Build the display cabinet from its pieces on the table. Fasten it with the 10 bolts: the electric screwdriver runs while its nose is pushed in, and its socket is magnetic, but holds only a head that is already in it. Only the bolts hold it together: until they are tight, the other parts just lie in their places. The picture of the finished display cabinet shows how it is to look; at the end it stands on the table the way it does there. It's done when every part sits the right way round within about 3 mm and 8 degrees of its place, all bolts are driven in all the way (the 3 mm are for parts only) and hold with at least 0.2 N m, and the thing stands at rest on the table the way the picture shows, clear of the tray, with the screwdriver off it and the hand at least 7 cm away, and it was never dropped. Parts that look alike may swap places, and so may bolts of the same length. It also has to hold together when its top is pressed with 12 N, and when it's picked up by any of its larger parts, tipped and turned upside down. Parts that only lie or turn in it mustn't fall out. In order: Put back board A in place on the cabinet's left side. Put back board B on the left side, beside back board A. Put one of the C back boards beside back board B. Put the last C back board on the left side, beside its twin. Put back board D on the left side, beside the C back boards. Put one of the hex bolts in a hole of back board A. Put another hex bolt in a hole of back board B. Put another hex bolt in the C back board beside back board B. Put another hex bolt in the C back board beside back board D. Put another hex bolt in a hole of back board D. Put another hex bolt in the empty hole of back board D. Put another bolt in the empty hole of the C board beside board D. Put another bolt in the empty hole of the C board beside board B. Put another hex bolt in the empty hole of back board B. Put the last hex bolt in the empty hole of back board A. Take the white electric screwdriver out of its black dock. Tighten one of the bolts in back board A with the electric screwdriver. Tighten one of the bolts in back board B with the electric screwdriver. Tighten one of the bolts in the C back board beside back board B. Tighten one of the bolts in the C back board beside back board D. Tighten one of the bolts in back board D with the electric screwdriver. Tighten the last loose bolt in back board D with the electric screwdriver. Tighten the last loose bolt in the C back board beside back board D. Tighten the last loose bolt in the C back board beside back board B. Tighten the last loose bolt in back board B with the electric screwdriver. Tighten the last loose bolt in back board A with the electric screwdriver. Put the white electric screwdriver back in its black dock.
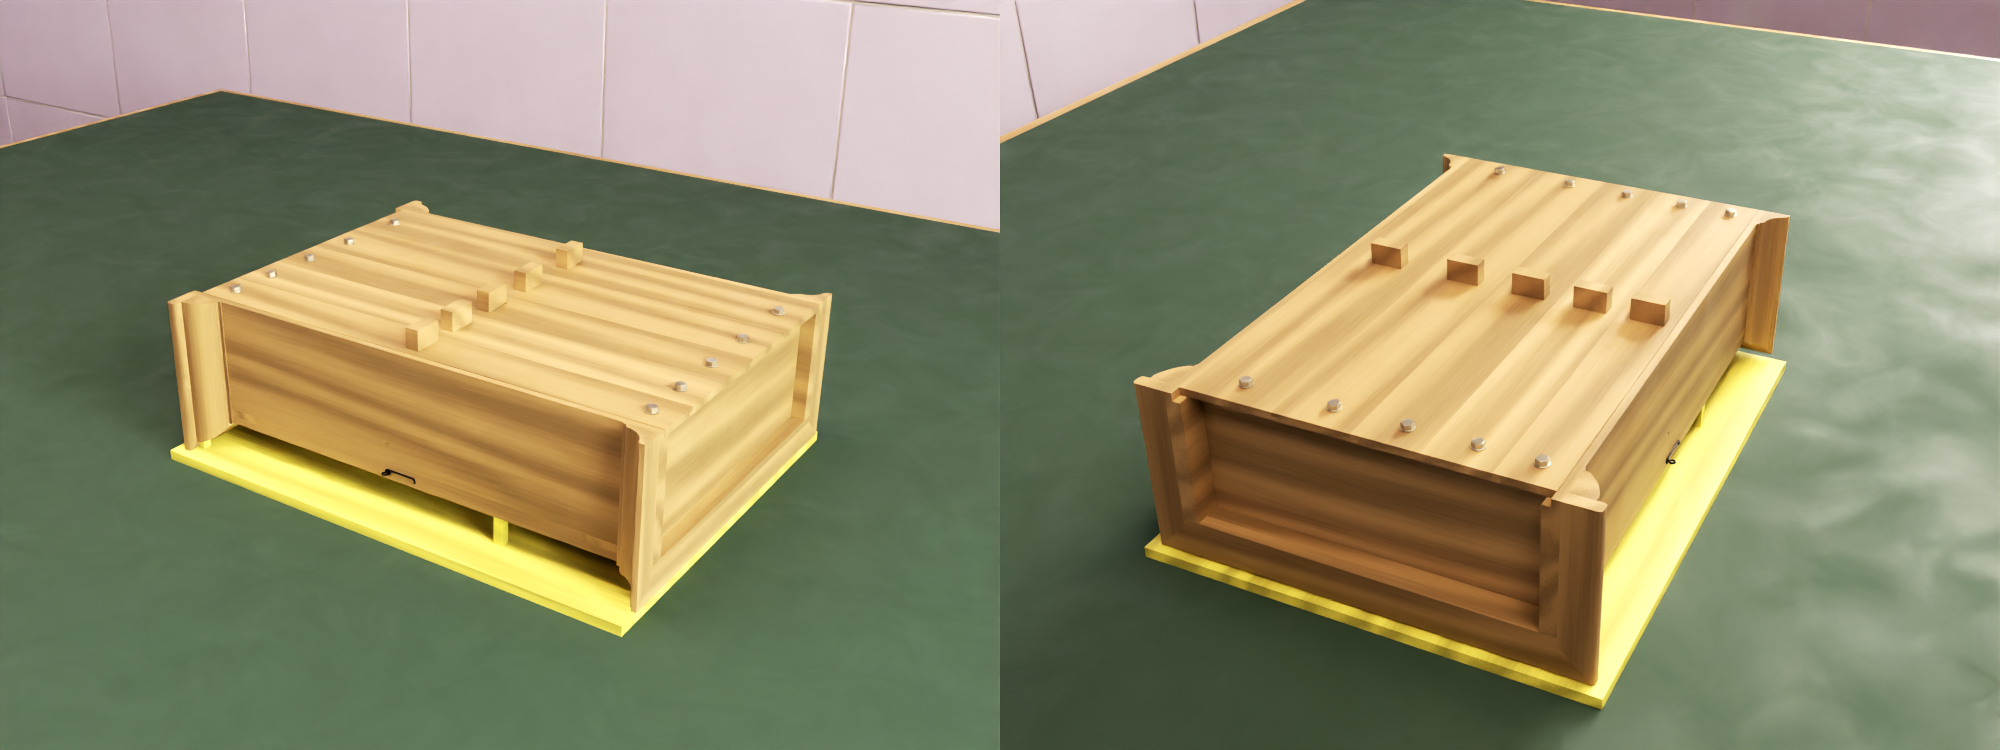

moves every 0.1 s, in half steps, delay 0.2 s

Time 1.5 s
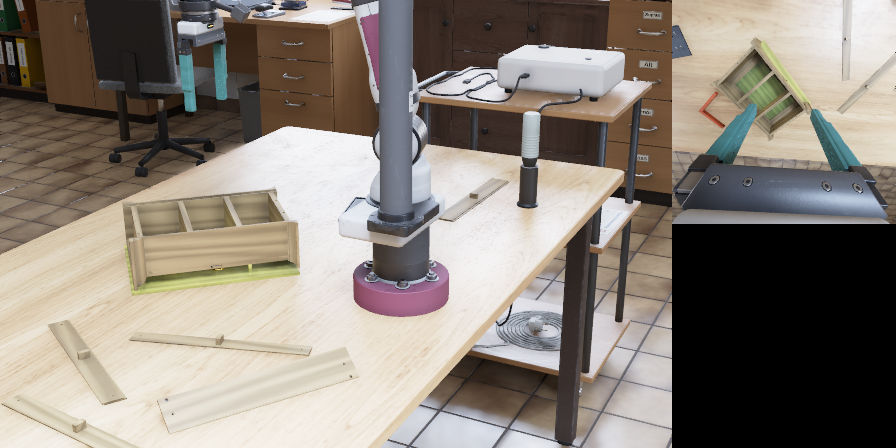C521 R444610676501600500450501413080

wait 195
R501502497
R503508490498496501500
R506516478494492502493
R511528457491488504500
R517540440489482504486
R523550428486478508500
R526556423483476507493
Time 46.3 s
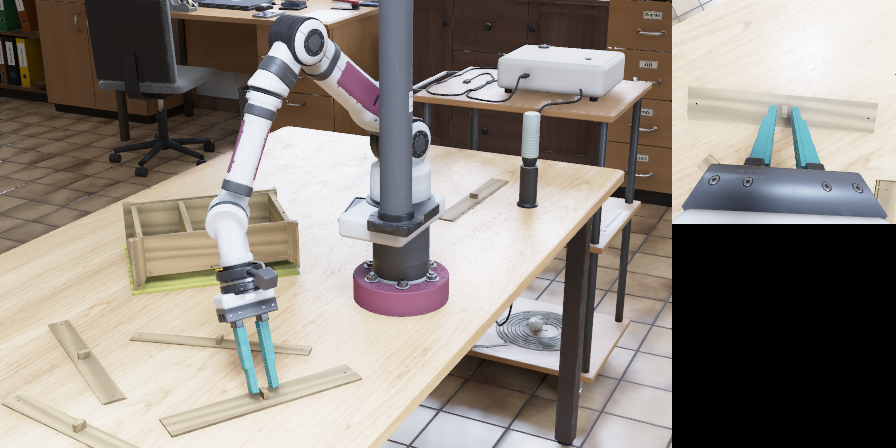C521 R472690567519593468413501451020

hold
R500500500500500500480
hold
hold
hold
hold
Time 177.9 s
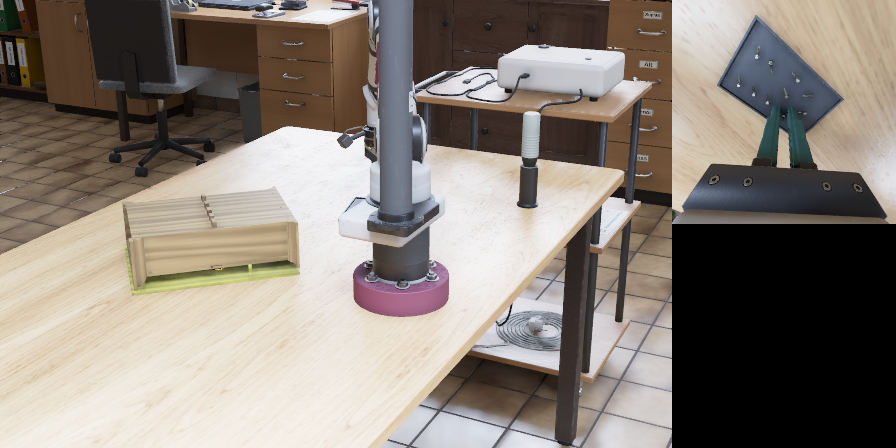C521 R523693769499600499469500595011

R500500500500500500489
hold
hold
hold
hold
hold
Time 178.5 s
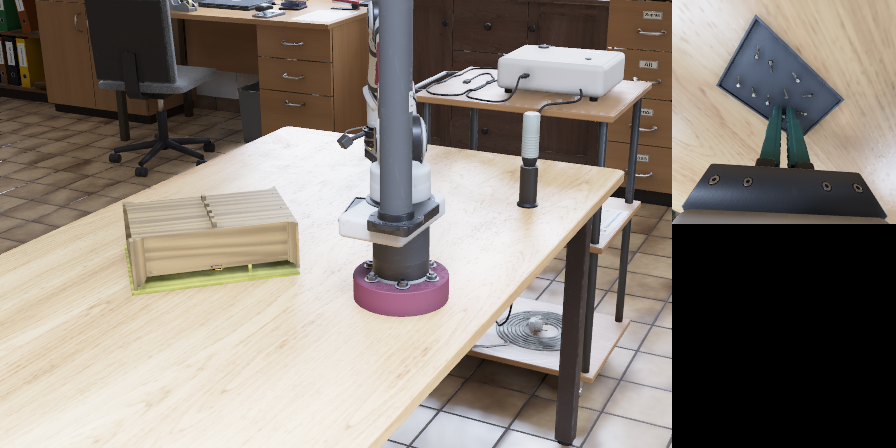C521 R523693769499600499469500595006

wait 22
R500498500
R500494500
R497488497499500503500
R487480490498500507500
R474472478495500515500
R458464465492498523500
R448462456490498530500
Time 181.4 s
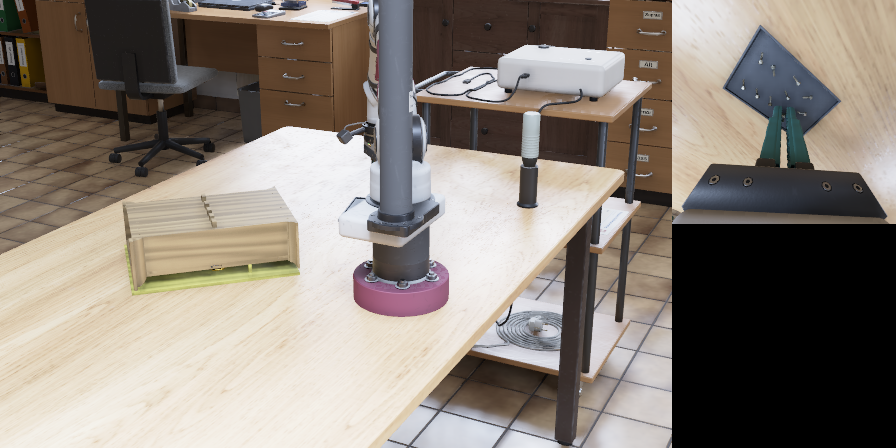C521 R521690768496600499469500595006

R442464452490498534500
R440464451486498536500
R437462449486498536500
R437460449487498537500
R439460449487498537500
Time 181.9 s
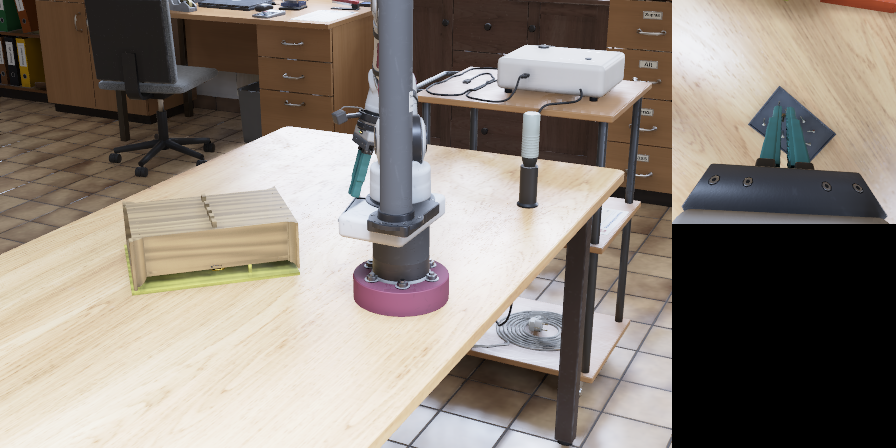C521 R507680756470595490467500595006

R439460449487498537500
R439462449486498536500
R439464449486498536500
R437466449487498537500
R438468451488498535500
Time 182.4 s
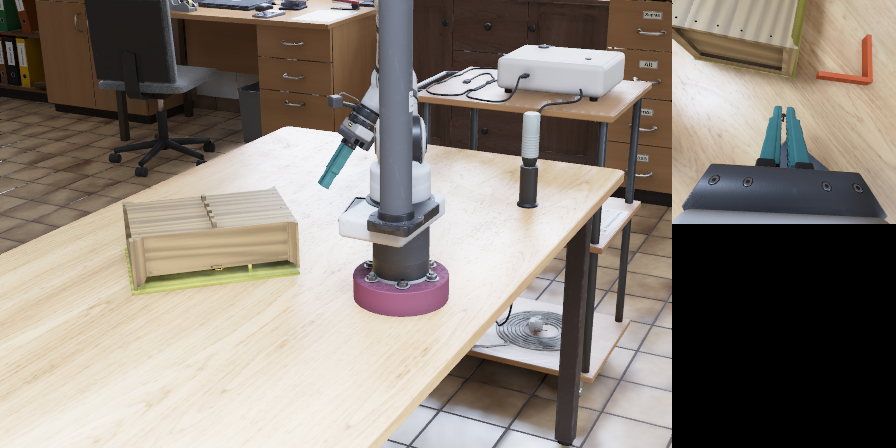C521 R491670742443579479466500594006

R444470455487498533500
R456474464489498528500
R469482476493500520500
R482490486495500510500
R493496494498500505500
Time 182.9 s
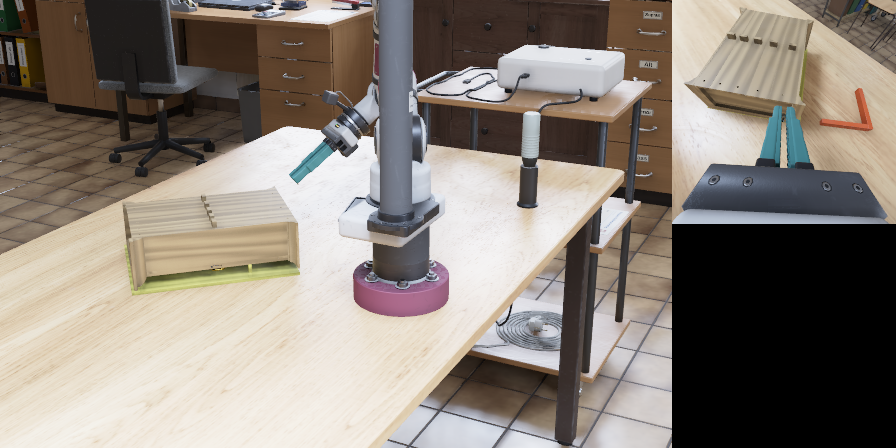C521 R477662731424559472465500594006

R499498498
hold
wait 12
R490500495
R477502490
R467504487
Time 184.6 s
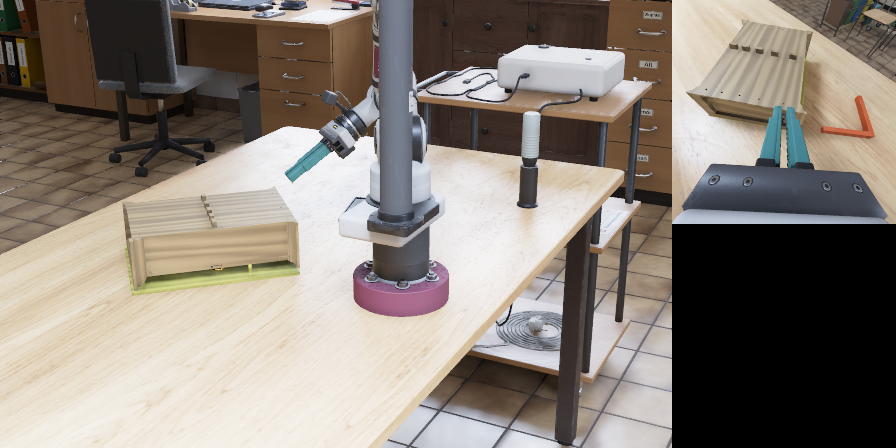C521 R475661730422556471465500594006

R465506488
R468508489
R474512489
R482512492
R492510497
